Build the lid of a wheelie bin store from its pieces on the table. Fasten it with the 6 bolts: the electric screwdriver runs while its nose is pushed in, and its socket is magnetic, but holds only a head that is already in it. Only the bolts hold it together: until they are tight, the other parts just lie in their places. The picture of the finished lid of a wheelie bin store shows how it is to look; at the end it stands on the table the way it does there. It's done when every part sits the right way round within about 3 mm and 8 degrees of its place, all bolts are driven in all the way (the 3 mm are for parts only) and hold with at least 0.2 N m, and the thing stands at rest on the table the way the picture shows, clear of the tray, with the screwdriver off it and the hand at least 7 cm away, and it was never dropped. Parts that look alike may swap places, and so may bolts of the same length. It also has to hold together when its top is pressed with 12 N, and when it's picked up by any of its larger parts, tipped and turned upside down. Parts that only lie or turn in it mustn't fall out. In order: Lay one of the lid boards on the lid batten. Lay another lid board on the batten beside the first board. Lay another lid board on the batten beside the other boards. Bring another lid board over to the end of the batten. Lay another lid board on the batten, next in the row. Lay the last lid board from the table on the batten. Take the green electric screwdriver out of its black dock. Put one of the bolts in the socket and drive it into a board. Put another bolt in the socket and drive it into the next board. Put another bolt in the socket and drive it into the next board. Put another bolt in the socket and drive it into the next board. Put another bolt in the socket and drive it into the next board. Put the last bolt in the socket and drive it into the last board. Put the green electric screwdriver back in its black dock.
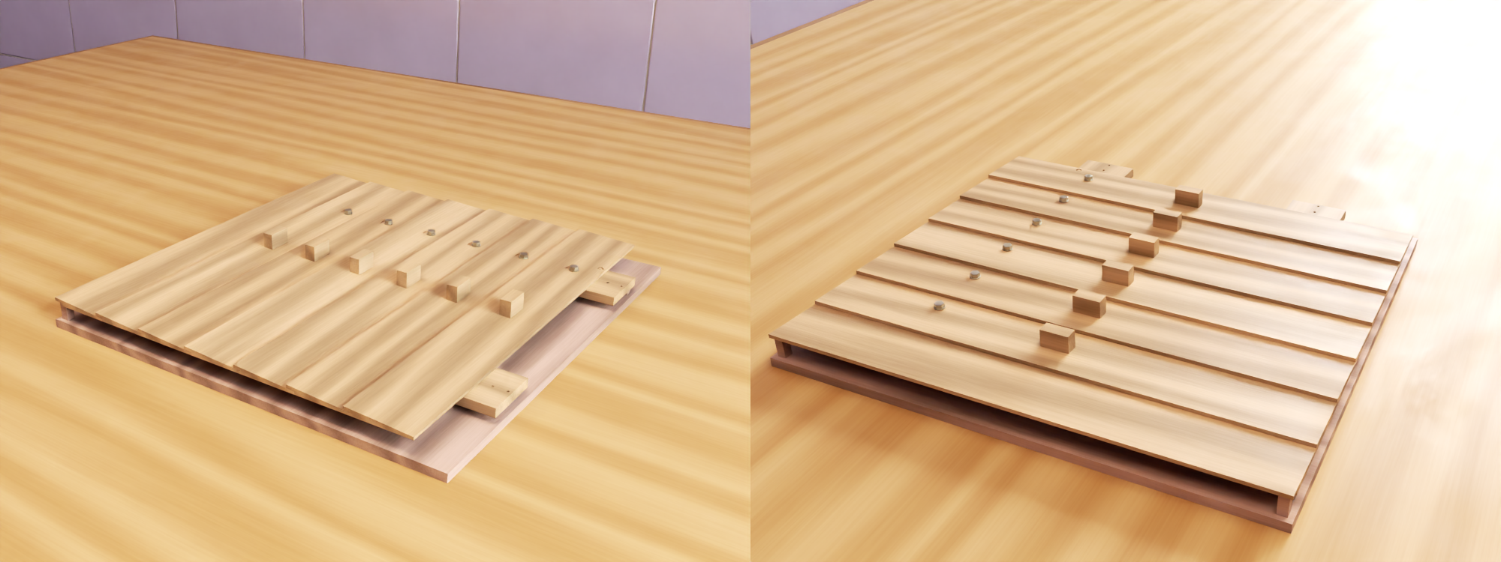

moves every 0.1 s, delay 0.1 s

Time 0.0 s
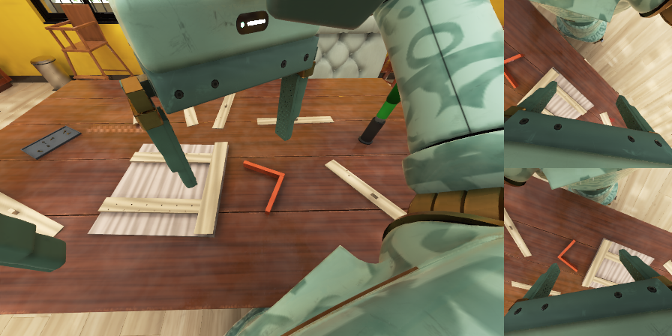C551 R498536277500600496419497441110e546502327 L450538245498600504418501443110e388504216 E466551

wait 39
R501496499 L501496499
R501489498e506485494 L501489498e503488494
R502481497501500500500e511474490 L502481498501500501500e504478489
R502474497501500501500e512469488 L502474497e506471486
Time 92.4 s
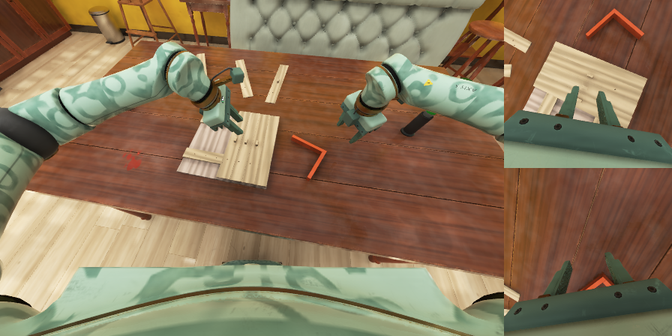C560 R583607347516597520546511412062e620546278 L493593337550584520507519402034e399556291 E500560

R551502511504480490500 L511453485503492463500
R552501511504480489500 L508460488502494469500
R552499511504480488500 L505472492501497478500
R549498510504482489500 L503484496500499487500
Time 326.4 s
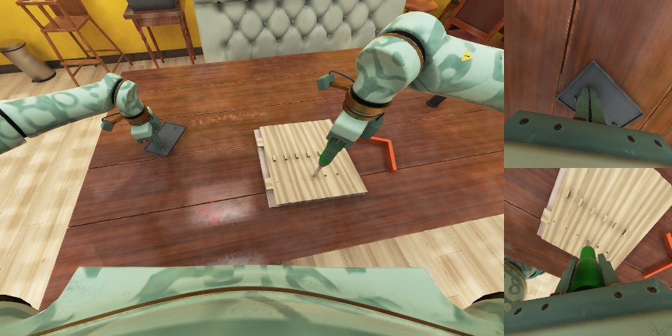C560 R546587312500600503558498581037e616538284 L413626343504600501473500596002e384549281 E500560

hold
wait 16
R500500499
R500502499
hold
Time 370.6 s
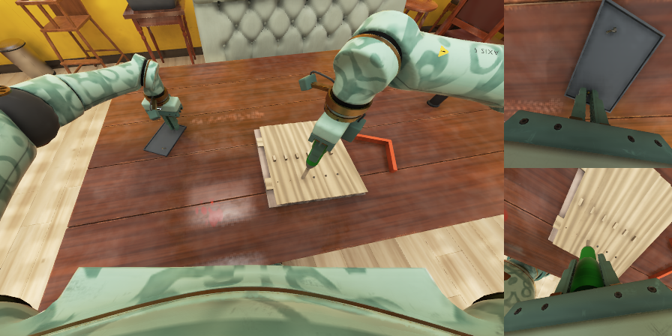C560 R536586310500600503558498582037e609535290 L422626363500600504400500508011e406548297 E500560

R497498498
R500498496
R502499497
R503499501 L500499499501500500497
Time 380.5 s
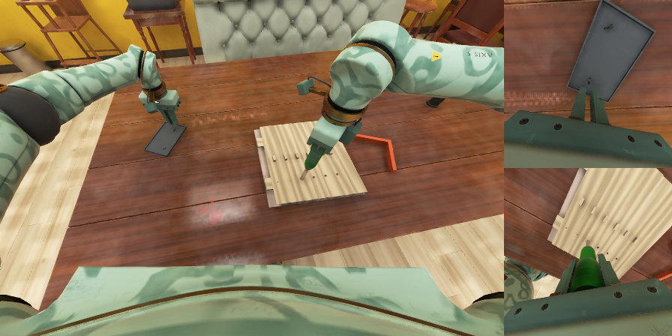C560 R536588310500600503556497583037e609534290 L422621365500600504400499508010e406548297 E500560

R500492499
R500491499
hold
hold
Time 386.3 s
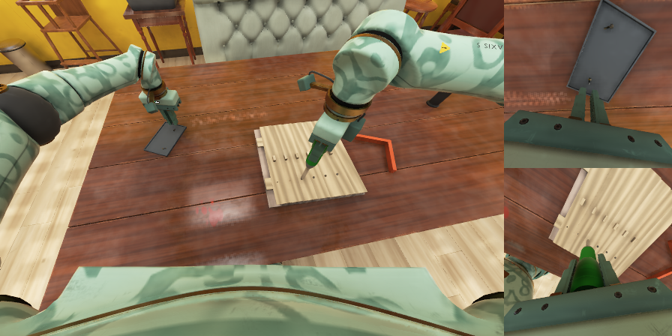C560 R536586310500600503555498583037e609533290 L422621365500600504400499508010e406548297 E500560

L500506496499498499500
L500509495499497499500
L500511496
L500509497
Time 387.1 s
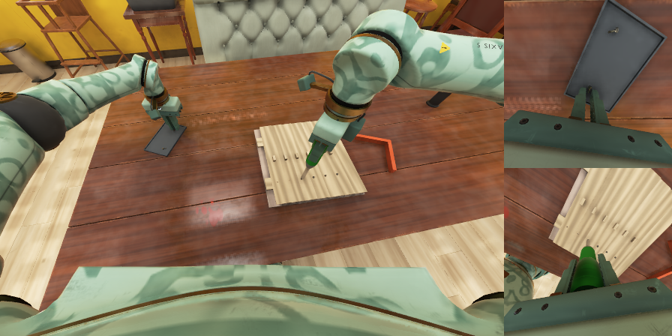C560 R536586310499600503555497583037e609533290 L422626363501600504400500504010e406551297 E500560

L499501500500499500490
hold
hold
hold
hold
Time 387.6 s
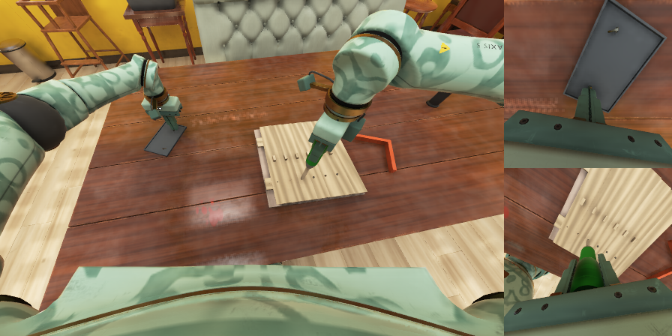C560 R536586310499600503555497583037e609533290 L422626363500600504400500503002e406551297 E500560

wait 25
R499497500 L501499499
R498493500500501500500 L501496499
R495487502500505500500 L501491499500503499500
R490481505500509500500 L503485499500507498500
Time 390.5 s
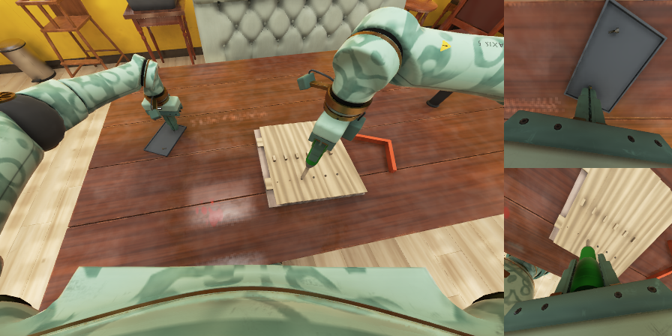C560 R536585310500600503555498583037e609532290 L422626363501600504400500504002e406550296 E500560

R483476511500515500500 L507482497501513496500
R477472518501522500500 L510481496502520494500
R472470521501526500500 L513482495502527492500
R469470521500528500500 L517483494503532491500
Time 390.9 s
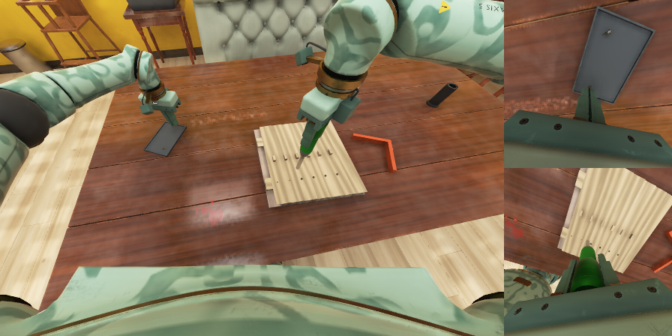C560 R529576315501600503573497569037e601528295 L425619363507600505403505523002e402547295 E500560

R468470522500529500500 L519485493505535490500
R467470523501529500500 L520488492506536489500
R469474522501526500500 L521491490507535489500
R472482521501523500500 L523494489509535489500
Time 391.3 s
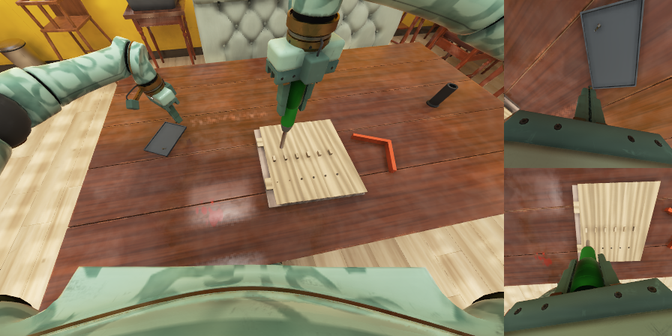C560 R517563326502600502595497532037e586521301 L432613361523597504428514567002e398545293 E500560

R477491518501517500500 L524496490511535490500
R483498513501511500500 L524497491512535490500
R489503509501506500500 L524497490513534489500
R494505505 L524495490514533489500
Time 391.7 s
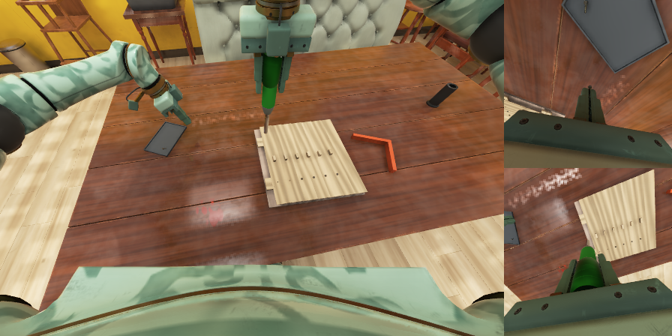C560 R508559334504600502600496506037e573518304 L443612357538592502474509596002e395547291 E500560

R497503502 L523496491516533489500
L524496491517533489500
L524496491519531489500
R501499499 L524496490520530490500
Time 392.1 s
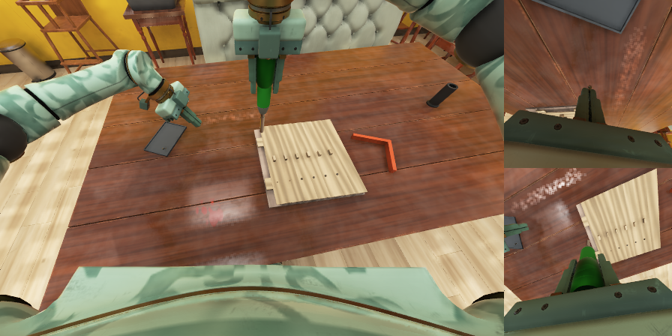C560 R506561335504600502600496504037e571519304 L454610354553585499523486596002e394551289 E500560

L523496490521529490500
L524496491522529489500
L524495491523529489500
L525495491525527489500
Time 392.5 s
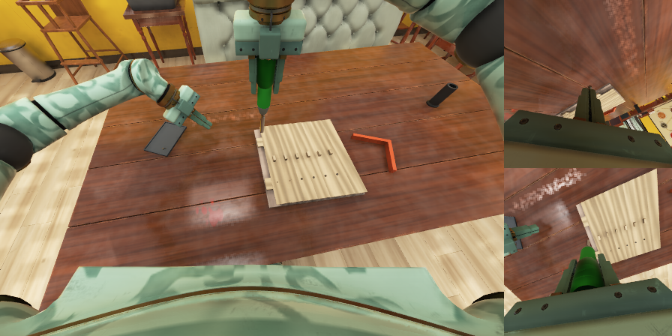C560 R506561335504600502600496504037e571519304 L465608351565576498556454568002e393555287 E500560

R500498499 L524496490526526489500
L523496490526525489500
L523495491528524489500
L523495491529523490500
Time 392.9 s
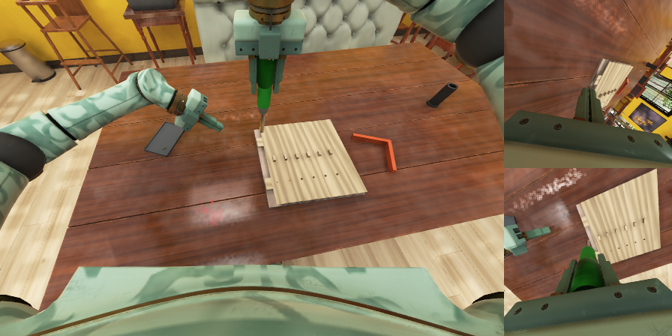C560 R506561335504600502600496504037e571519304 L476606347575566497565427520002e394561285 E500560

L524495490529521490500
L524496491530520489500
L523496491531520489500
L522496491532518489500
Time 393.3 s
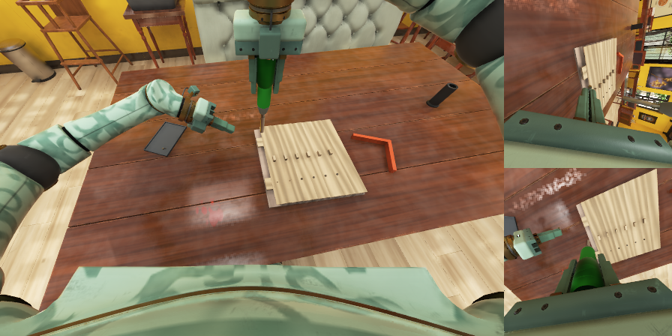C560 R506561335504600502600496504037e571519304 L487603343583555498551421466002e396568284 E500560

L522495490533517489500
L522495490533515489500
L523495490534514490500
L523494490535513490500
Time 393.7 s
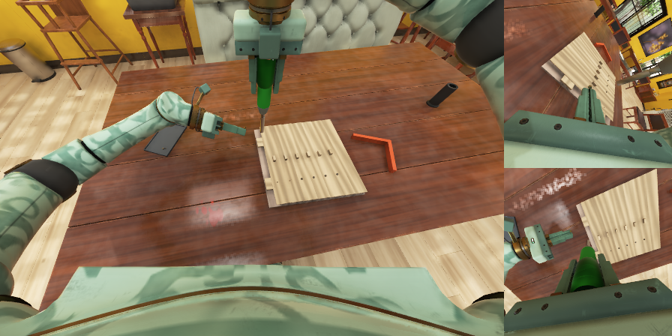C560 R506561335504600502600496504037e571519304 L496601339591542500526444422002e399576281 E500560

L521494491532511490500
L518496492529509491500
L514498493523506493500
L510498495515504495500
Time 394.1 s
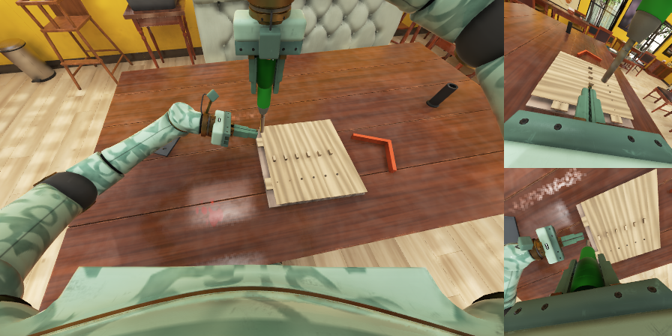C560 R506561335504600502600496504037e571519304 L505599335596530501506485401002e404583279 E500560

L505498497508502497500
L502500498503501499500
hold
L500499499
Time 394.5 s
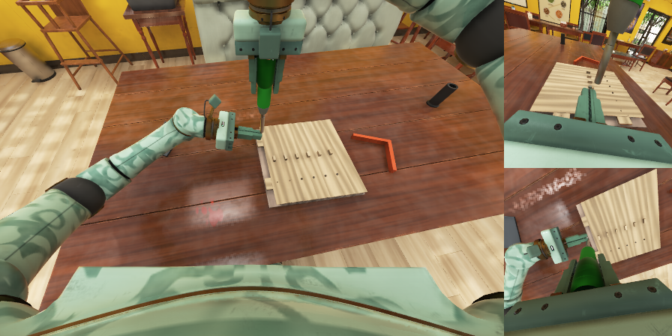C560 R506561335504600502600496504037e571519304 L508599333597525502502500400002e407586277 E500560

hold
hold
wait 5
L500500500501500500500
hold
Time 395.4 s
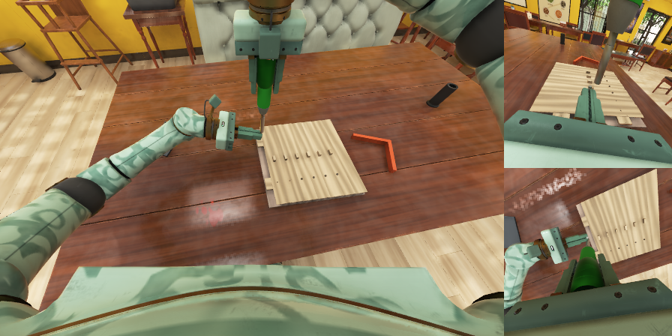C560 R506561335504600502600496504037e571519304 L508599333597525501501500400002e407586277 E500560

L500499499
hold
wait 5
R500499501
R500501505
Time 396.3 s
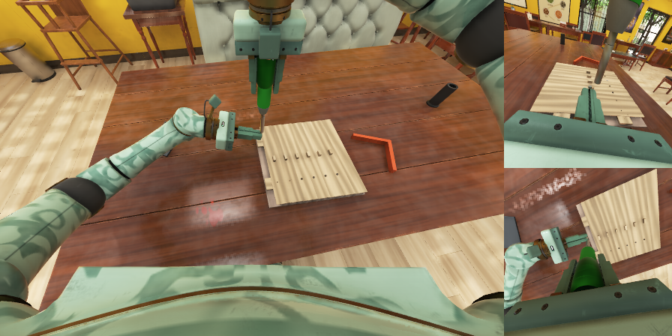C560 R506561335504600502600496504037e571519304 L508599333597525502501500400002e407586277 E500560

R500503507
R500503505
R500502502
R500502500
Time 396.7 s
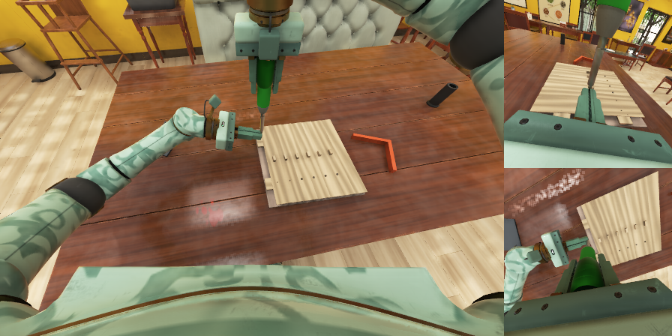C560 R506563338504600502600496504037e570520304 L508599333597525501501500400002e407586277 E500560

R500502499500495500500
R500500498500481500500
R501499498500470500500
R502499499500466500500
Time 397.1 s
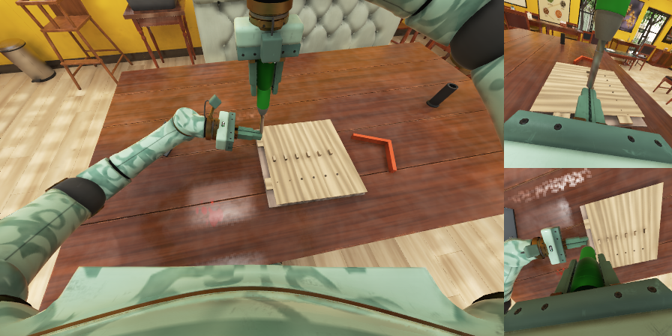C560 R505563338503600503597497523037e570520304 L508599333597525501501500400002e407586277 E500560

R502499500500465500500
R500499501500465500500
R499499501501466499500e498497500 L500498499
R498499499501465499500
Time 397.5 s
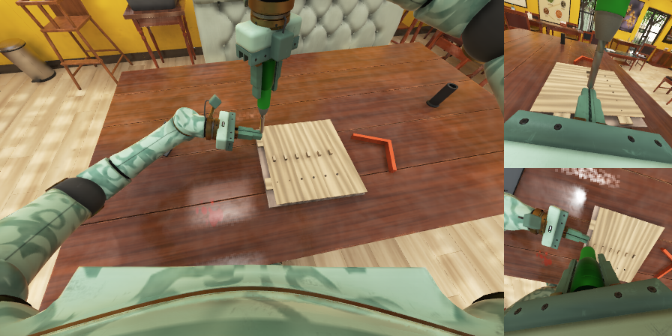C560 R504563337501600503573498568037e571517304 L508599333597525502502500400002e406586277 E500560

R500500499501465500500
R501499499501465501500
R501499498500465500500
R500500500500465500500
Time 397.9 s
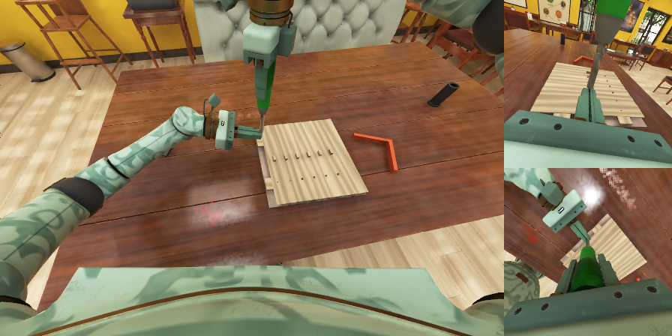C560 R503563335499600503529498596037e571515303 L508598333597525502501500400001e406586277 E500560

R500500500500465500500
R500500499501465500500
R500500499501471500500
R500500499500484500500
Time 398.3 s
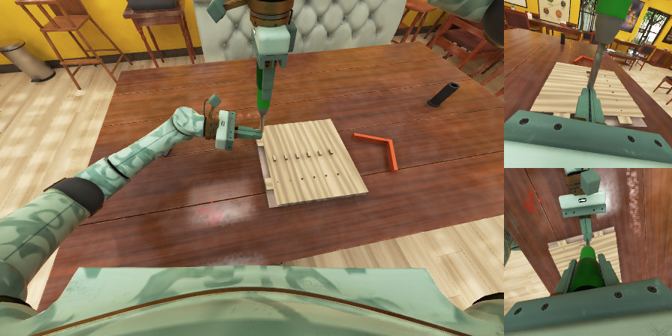C560 R502563333497600502479497598037e571513302 L508598333597525502502500400001e406586277 E500560

hold
hold
hold
hold
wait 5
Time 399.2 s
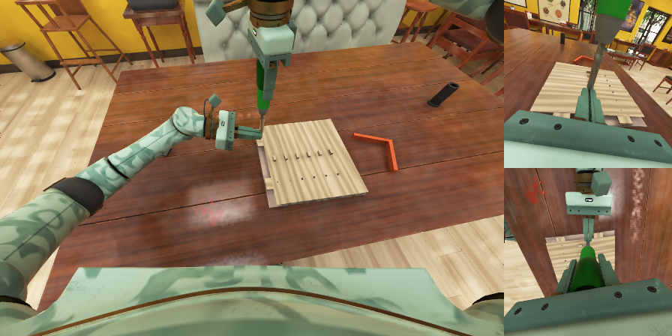C560 R503563333497600502471498596037e571512302 L508598333597525501501500400002e406586277 E500560

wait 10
R500499499
R500498500
L500499499500500500514
R500498499 L500500499500500500508
R500498499
hold
